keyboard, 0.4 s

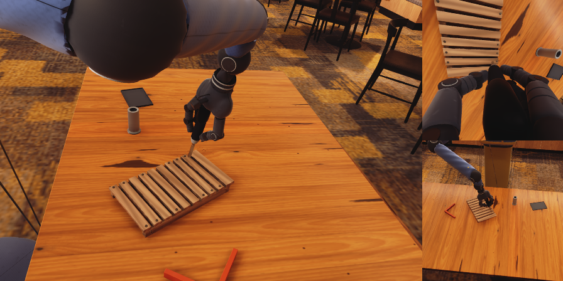R 23 546 796, -22 95 21, -61 -31 73, 15, tips 0 -18 175, 15 24 178, -15 16 176. Base. Camera 708, 6 58 81, 100 -10 0

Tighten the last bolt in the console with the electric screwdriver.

> a4 f2 w6 x15 thumb 0 1 0 middle 0 1 1
